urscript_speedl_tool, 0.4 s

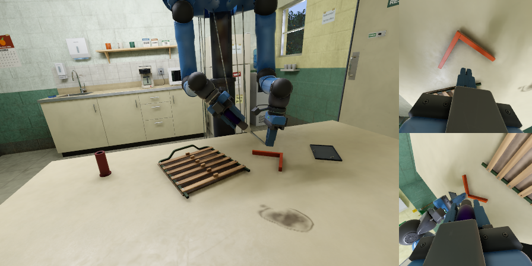R 135 220 724, 66 73 -17, -67 68 30, 38. L 267 324 728, -15 99 0, -1 -1 -100, 2. Base. Camera 412, -3 33 94, 100 8 0

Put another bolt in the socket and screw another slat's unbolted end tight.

speedl(in_tool([0.000, 0.000, 0.000, 0.00, 0.00, 0.00]), a=5) # right
rq_move(175) # right
speedl(in_tool([0.007, 0.003, 0.002, 0.00, 0.00, 0.00]), a=5) # left
rq_move(255) # left
set_base([0.000, 0.000, 0.000])
